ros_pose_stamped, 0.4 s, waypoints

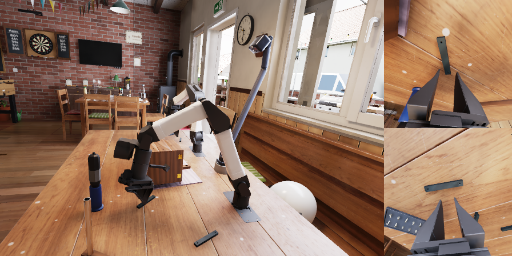R 146 -549 42, 4 -1 -100, 22 98 0, 28. L 440 240 31, 21 9 -97, -41 91 0, 36. Camera 474 923 483, -28 -93 -24, -96 27 7
right_pose: {position: {x: 0.1458, y: -0.5488, z: 0.0418}, orientation: {x: 0.109, y: 0.994, z: -0.002, w: 0.021}}
right_gripper: {position: 0.0279}
left_pose: {position: {x: 0.4404, y: 0.2401, z: 0.0308}, orientation: {x: -0.207, y: 0.972, z: 0.022, w: 0.113}}
left_gripper: {position: 0.0360}

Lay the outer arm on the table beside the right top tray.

right_pose: {position: {x: 0.1456, y: -0.5487, z: 0.0417}, orientation: {x: 0.109, y: 0.994, z: -0.001, w: 0.021}}
left_pose: {position: {x: 0.4403, y: 0.2406, z: 0.0133}, orientation: {x: -0.202, y: 0.972, z: 0.022, w: 0.115}}
